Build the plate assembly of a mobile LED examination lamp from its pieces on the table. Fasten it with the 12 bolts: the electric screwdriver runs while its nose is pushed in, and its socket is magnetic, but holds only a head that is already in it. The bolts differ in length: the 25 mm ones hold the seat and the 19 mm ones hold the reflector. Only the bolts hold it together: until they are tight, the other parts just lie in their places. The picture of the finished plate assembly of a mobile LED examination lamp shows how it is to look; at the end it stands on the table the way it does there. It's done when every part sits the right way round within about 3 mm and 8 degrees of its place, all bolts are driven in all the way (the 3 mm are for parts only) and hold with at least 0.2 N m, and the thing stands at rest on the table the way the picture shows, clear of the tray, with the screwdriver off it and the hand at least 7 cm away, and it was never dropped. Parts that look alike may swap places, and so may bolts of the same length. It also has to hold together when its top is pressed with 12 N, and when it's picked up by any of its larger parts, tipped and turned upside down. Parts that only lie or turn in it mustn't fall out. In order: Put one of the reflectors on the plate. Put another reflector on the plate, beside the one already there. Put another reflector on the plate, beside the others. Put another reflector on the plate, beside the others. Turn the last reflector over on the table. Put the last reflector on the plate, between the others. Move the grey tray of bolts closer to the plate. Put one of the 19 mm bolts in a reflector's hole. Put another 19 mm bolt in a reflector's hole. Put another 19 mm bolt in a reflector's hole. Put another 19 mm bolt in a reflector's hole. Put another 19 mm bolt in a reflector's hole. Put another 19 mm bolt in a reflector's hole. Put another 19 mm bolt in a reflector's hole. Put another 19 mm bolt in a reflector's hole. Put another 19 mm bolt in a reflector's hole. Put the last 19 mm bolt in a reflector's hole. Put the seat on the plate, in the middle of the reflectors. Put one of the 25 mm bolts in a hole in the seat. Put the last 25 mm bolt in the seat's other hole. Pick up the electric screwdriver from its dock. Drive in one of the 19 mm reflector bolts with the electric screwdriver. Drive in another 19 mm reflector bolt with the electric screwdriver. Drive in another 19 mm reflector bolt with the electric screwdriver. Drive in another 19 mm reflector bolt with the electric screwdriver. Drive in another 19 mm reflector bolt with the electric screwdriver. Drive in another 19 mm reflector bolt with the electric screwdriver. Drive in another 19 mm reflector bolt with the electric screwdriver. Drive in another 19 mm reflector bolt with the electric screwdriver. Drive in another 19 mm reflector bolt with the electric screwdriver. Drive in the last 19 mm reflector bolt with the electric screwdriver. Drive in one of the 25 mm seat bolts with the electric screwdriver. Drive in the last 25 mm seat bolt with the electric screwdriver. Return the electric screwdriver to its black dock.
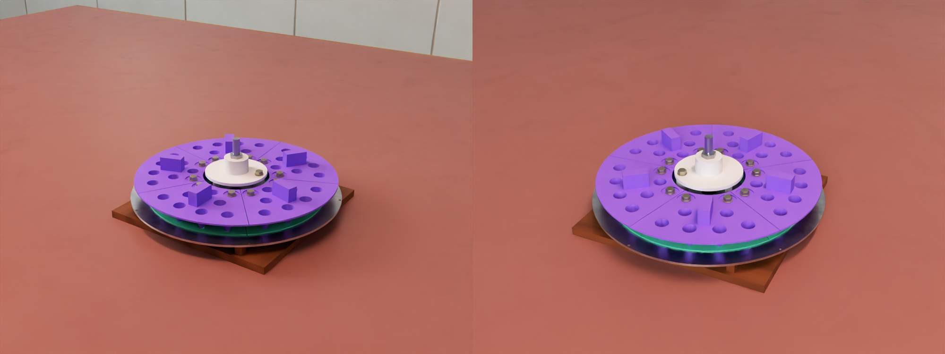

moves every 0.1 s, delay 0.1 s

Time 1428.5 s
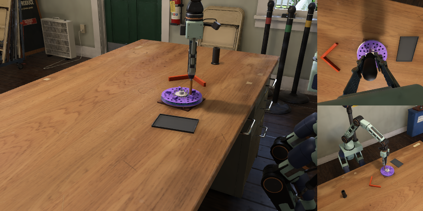C525 R531587535500600500497500400032e608475533

hold
hold
R500504500
hold
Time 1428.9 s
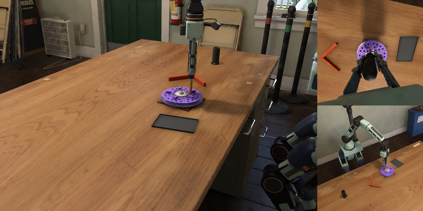C525 R531587535500600500497500400032e608475533

hold
hold
hold
hold
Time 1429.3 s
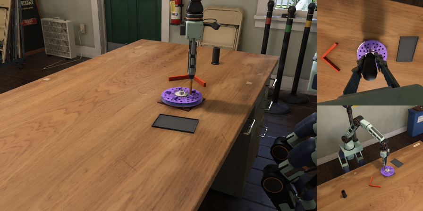C525 R531587535501600500497500400032e608475533

hold
R500504500
hold
R500504500
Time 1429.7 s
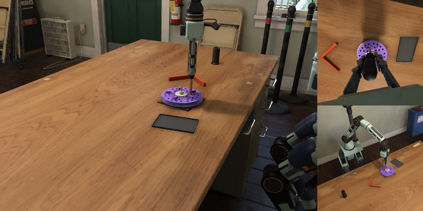C525 R531587535501600500497500400032e607475533

hold
hold
R500502500
R500499500
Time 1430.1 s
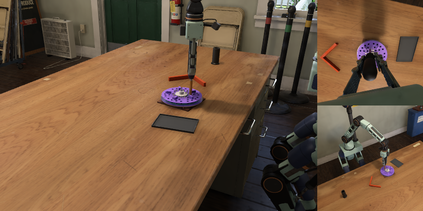C525 R531587535501600500497500400032e608475533

R500499500
hold
R500501500
hold
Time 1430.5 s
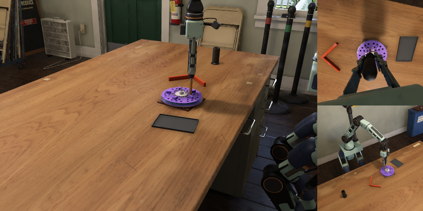C525 R531587535501600500497500400032e608474533

hold
hold
hold
hold
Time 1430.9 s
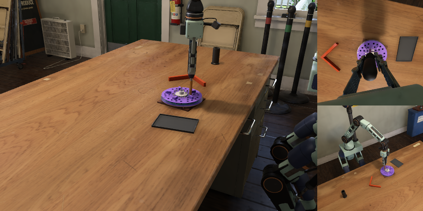C525 R531587535501600500497500400032e608474533

hold
hold
hold
hold
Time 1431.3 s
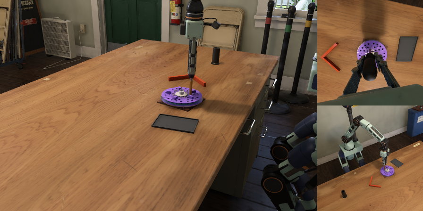C525 R531587535501600500497500400032e608474533

hold
hold
hold
hold
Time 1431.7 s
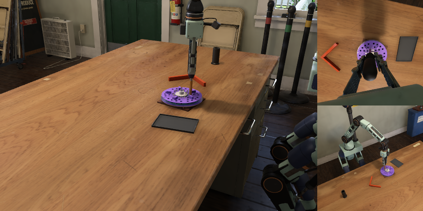C525 R531587535501600500497500400032e608474533

hold
hold
hold
hold
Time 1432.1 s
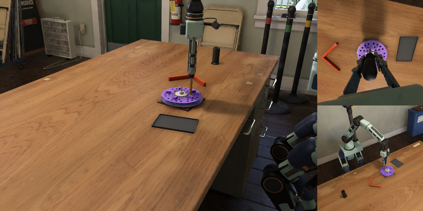C525 R531587535501600500497500400032e608474533

hold
hold
hold
hold
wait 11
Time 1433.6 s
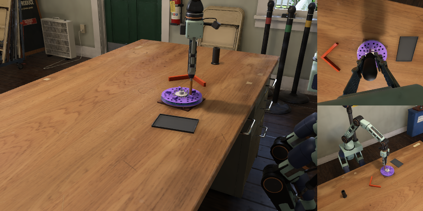C525 R531587535501600500497500400032e608474533

hold
hold
hold
hold
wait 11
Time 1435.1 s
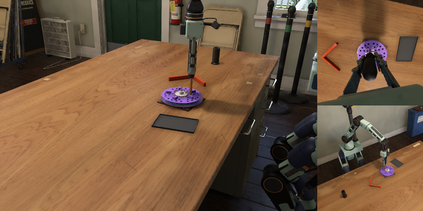C525 R531587535501600500497500400032e608474533

hold
hold
hold
hold
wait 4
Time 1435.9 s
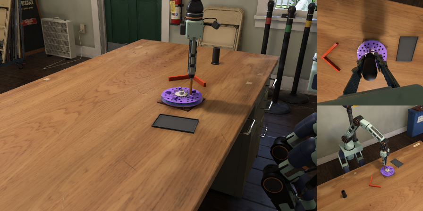C525 R531587535501600500497500400032e608474533

hold
hold
hold
hold
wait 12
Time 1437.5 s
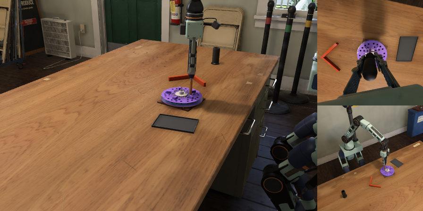C525 R531587535501600500497500400032e608474533

hold
hold
hold
hold
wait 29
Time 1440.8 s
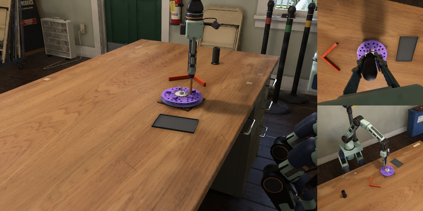C525 R531587535501600500497500400032e608474533

hold
hold
hold
hold
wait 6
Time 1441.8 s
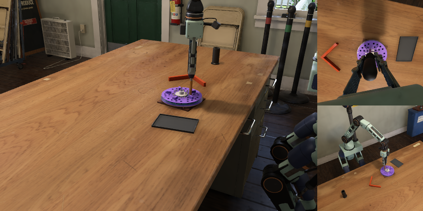C525 R531587535501600500497500400032e608474533

hold
hold
hold
hold
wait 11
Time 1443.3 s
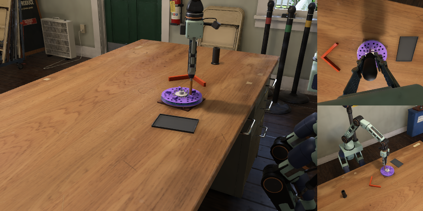C525 R531587535501600500497500400032e608474533

hold
hold
hold
hold
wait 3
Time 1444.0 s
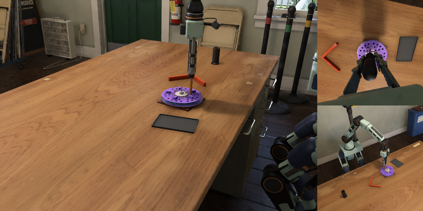C525 R531587535501600500497500400032e608474533

hold
hold
hold
hold
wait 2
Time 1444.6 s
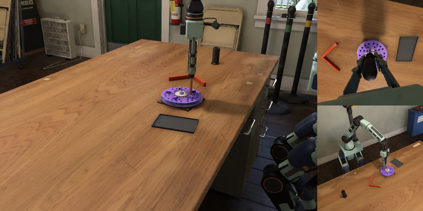C525 R531587535501600500497500400032e608474533

hold
hold
hold
hold
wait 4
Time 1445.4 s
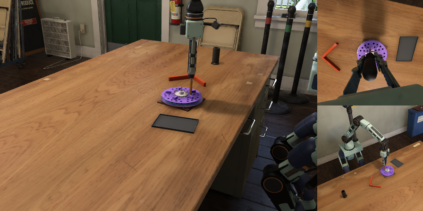C525 R531587535501600500497500400032e608474533

R500501501499500500500
R498501505495500499500
R497502509491500497500
R495503513487500495500
R494505515485500495500
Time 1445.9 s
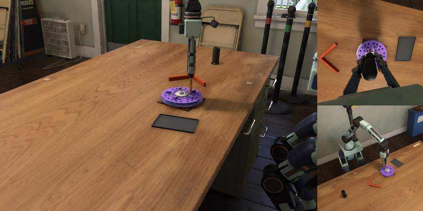C525 R530587537504599490497490401032e605478541

R495506516484500495500
R496507515484500496500
R497507513487500497500
R498506510491500497500
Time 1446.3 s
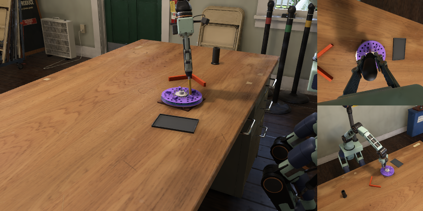C525 R528588545511593466495466406032e598488555

R499503505496500498500
R500501501
R500498500
R501494499502500500500e502494492
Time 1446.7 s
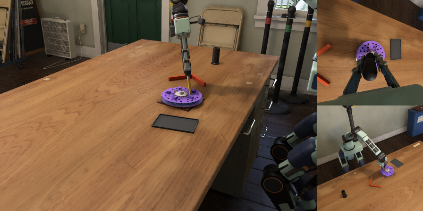C525 R527589546513590460494460409032e597491557

R502487494507500502500
R503482488513500504500
R502486487517500505500
R500492490517499505500
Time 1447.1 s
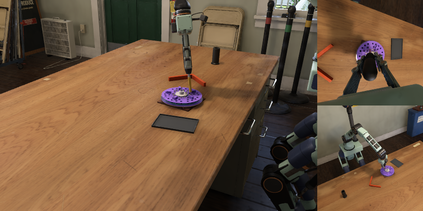C525 R528584542508597475495476403032e602481547

R497496494516499505500
R496496496515500505500
R495497499512500504500
R495499502508500503500
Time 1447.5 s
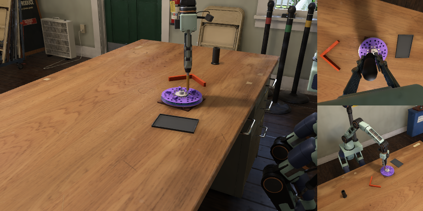C525 R527583541501600497497497400032e606476537

R497500503504500501500
R499501502
hold
hold
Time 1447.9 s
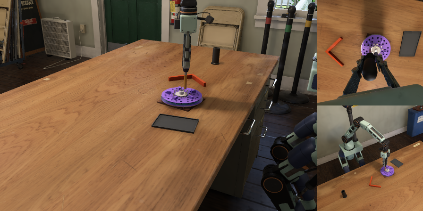C525 R526583542501600501497501400032e605477535

hold
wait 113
R501499500
R502499499
R504499499
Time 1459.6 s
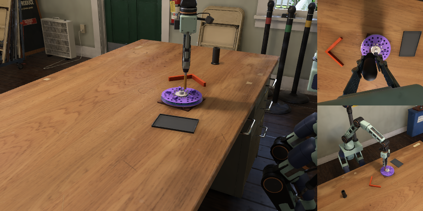C525 R526583542500600501497501400032e606476535

R505500499
R505500499
R504500499
R503500499
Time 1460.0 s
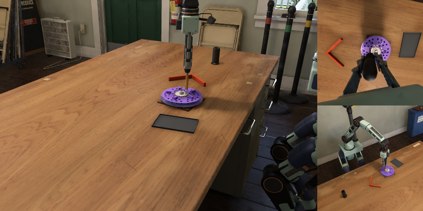C525 R528583541500600501497501400032e607475535

R501501499
hold
R500500500
hold
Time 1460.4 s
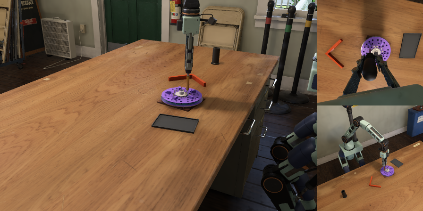C525 R528584541501600501497501400032e607475535

R500500501
R500500500
hold
R501500500
R500501500
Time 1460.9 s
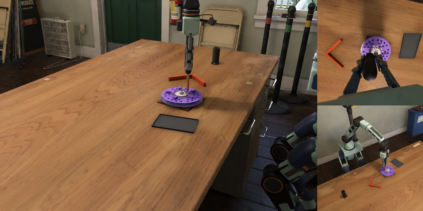C525 R529584541500600501497501400032e607475535

R500501500
R500502500
hold
hold
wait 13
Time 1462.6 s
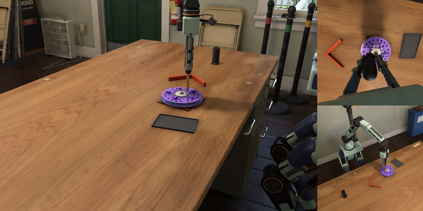C525 R528584541501600501497501400032e607475535

hold
hold
hold
hold
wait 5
